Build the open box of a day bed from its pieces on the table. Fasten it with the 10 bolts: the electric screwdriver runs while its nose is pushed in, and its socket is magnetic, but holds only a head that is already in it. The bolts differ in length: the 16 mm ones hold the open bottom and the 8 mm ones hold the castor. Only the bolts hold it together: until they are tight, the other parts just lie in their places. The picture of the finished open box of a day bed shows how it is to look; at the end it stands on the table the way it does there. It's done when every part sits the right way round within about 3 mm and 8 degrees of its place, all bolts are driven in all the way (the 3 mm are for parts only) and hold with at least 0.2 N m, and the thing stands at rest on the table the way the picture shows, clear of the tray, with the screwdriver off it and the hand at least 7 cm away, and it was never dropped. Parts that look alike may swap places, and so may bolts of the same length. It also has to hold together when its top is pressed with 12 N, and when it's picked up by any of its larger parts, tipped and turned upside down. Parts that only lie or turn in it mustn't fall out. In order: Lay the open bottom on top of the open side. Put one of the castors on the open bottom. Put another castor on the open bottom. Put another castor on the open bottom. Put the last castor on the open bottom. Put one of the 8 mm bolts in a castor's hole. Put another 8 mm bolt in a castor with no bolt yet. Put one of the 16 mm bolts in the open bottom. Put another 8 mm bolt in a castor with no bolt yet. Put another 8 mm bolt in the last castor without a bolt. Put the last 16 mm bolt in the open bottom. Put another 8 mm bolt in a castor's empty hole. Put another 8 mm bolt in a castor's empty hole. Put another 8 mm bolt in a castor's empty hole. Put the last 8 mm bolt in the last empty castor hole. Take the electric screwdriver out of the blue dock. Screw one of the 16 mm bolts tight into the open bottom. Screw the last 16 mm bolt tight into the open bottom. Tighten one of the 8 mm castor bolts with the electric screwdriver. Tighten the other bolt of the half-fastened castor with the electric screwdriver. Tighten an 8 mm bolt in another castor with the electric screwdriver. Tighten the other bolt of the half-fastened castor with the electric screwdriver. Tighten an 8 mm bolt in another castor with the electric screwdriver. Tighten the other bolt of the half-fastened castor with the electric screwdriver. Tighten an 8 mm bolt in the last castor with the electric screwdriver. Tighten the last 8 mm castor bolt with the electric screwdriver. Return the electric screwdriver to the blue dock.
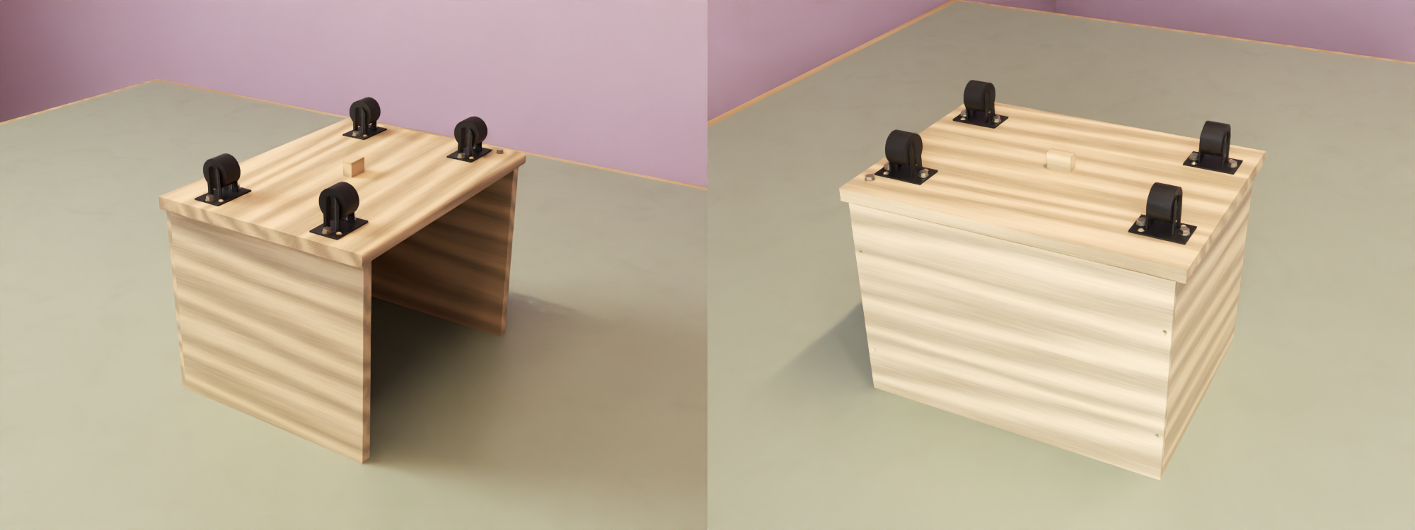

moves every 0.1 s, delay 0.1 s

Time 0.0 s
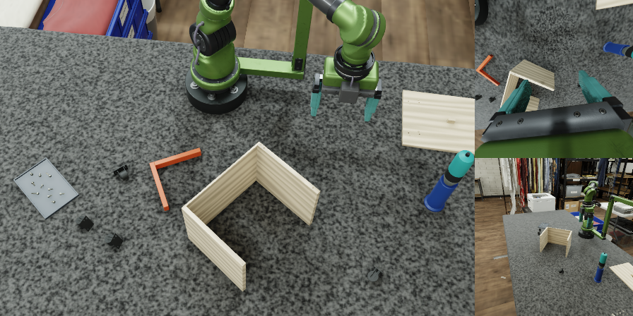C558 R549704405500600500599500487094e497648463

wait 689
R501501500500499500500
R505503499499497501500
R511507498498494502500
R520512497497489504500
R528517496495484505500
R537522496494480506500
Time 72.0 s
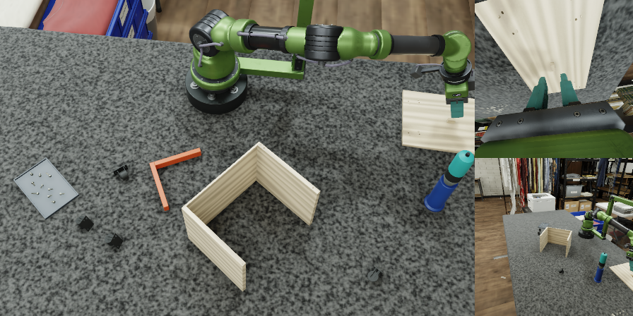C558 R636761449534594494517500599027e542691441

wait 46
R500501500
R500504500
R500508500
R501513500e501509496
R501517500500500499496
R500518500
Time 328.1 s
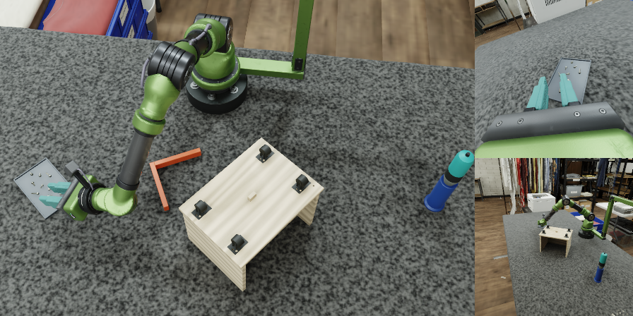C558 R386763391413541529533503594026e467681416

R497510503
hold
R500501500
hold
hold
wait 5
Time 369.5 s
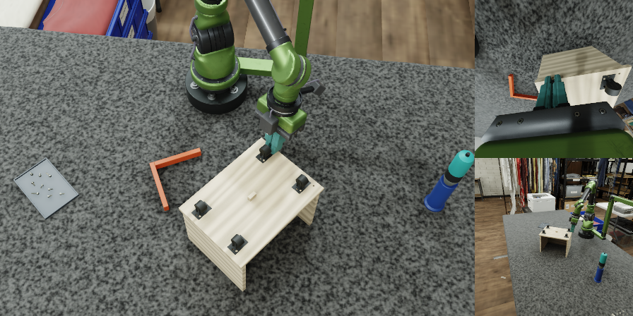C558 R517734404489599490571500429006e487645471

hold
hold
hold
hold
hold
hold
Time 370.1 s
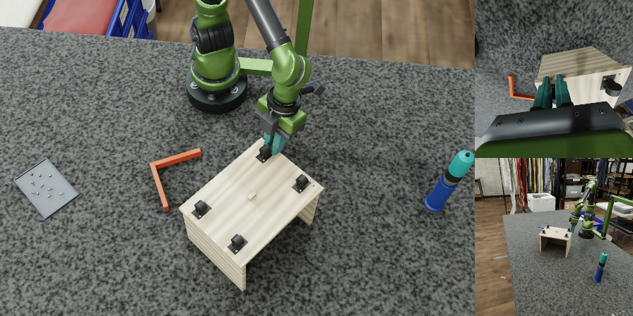C558 R517734404489599490571500429013e487645471

hold
hold
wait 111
R500499500
R500497500
R501493501
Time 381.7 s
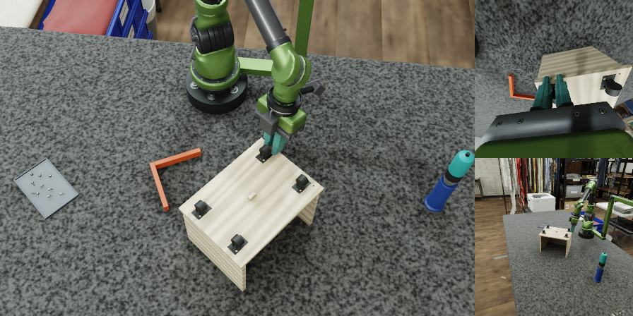C558 R517733404490599490571500429013e487645471

R501487502
R501481501501501499500
R498477497503503498500
R491476492505507497500
R483479485509513494500
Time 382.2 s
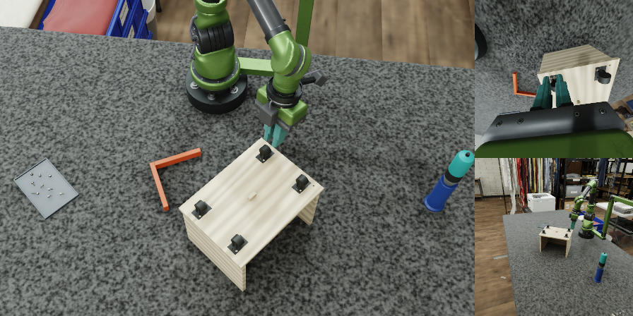C558 R516724403491599493568501427013e486645473

R476485478512518491500
R469492473514521489500
R464497471514522488500
R460500470512523487500
R458501471510522486513
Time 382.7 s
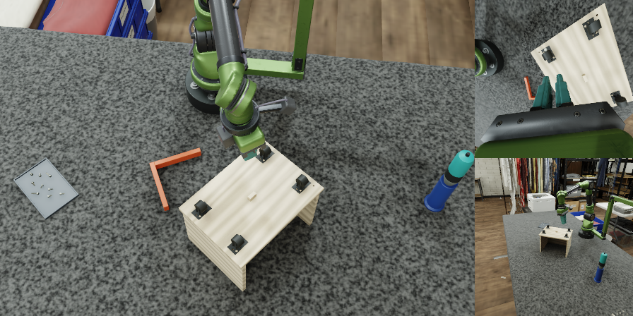C558 R501718390512598516539510409013e486647459

R456501473508521486500
R455503475506520487500
R454507478504519487500
R452513481503517488500
R451518484501517488500
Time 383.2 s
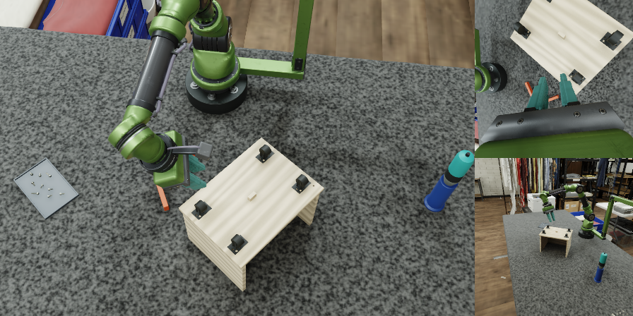C558 R476720376543589517507516402026e476655441

R450521487500516489500
R449519490499516490500
R449517493498515491500
R449516495497515491500
R449517498497515491500
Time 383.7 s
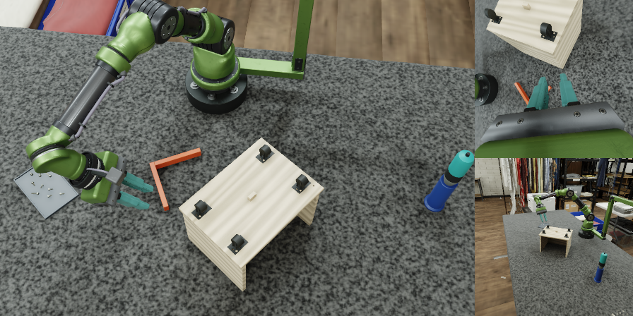C558 R449730371562578501481517403026e459666431

R448519501497514492500
R448520503496513493500
R448519507495513493500
R449518510494514493500
R450518513494513494500
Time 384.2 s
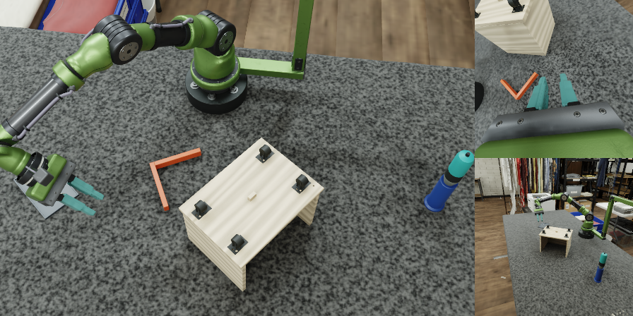C558 R421740373571567479459515410026e440679431

R451518515493513495500
R453518518493513495500
R455518522493512496500
R455519526493512496500
R456519529492512496500
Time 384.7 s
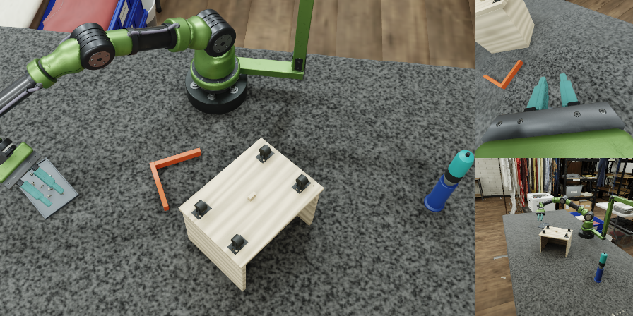C558 R395750382569556455441509420026e423692439

R458518532491511497500e478526523
R463518533492511497500e483527518
R468519532492510497500e487527514
R474519528493508498500e489527512
R482518521495506499500
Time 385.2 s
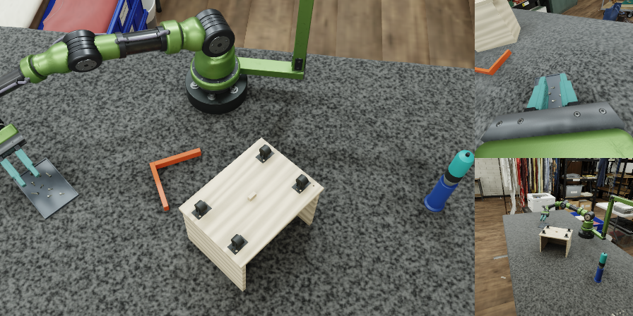C558 R375760400561544434426502433026e412707451

R490516513497504499500e496517505
R496511505
R499506500
R500502500
hold
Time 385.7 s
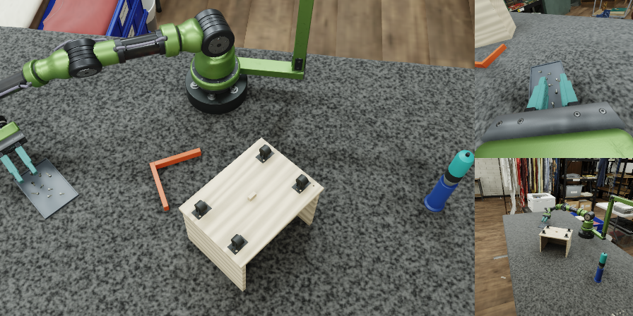C558 R371766404559540430423500436026e409715453

hold
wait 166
R500500500500500500484
R500501500
R500502500
R499503500
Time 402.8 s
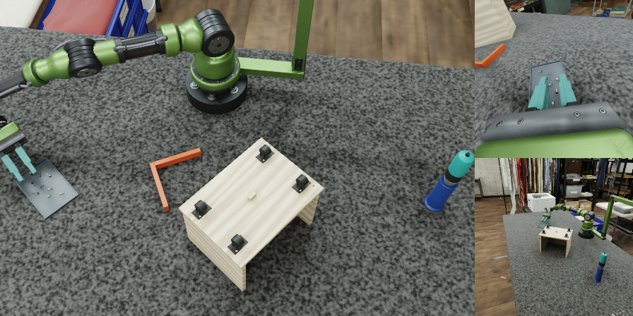C558 R371766404559540430423500436016e409715453

R499504500
R500505500
R500505500
R500506500
R501506500
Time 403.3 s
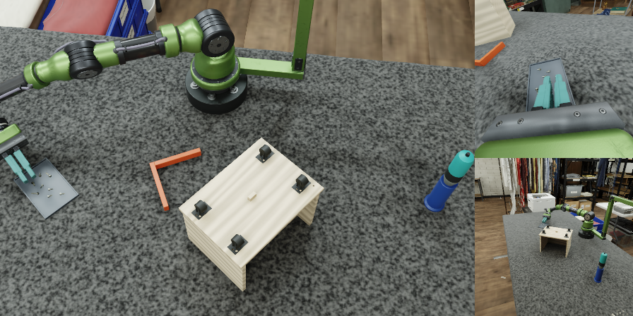C558 R371768404559540430423500436010e409717454

R501506500
R500506499
R500505499
R500503500
R500502500
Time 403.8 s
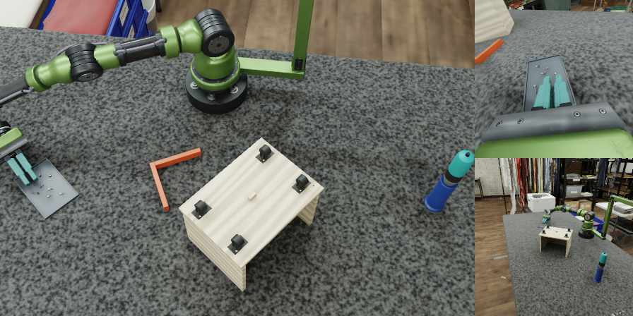C558 R371772404559540430423500436010e409720454

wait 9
R500500500500500500490
hold
hold
hold
hold
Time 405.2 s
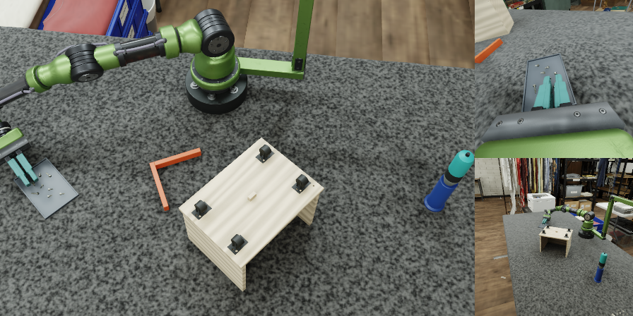C558 R371772404558540430423500436006e409720454

hold
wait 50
R500498500
R501495499
R505491495501498501500
R510487489503496502500
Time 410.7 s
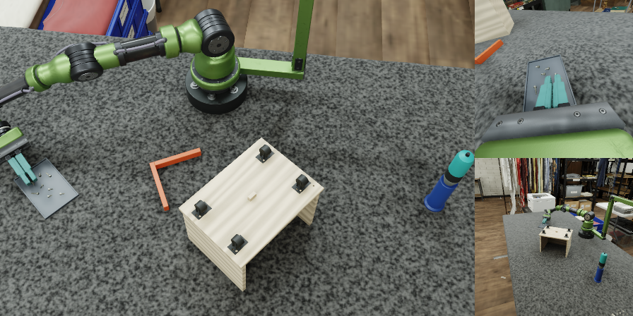C558 R371771404559540430423500436006e409719454

R518484482505493502500
R524482475507491502500e516478472
R530481470508489503500
R535480467509488504500
R538480467509488505500
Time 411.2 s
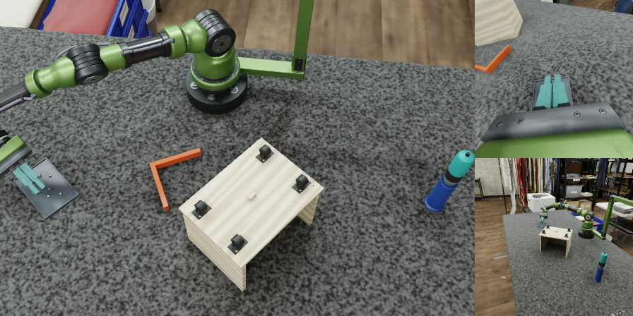C558 R384762391566551445434504425006e416708442

R540480469509488506500
R542481474509488506500
R542480477508487506500
R543480478508487506500
R544479479507488507500
